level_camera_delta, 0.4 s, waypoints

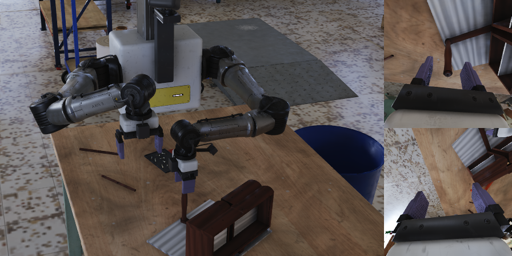R -124 810 1416, 0 100 0, 94 0 34, 94. L 0 1022 1579, 0 100 1, 34 1 -94, 60. Base. Camera 1174, 1 46 89, 100 -2 0

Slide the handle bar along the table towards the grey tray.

L500500500500500500460
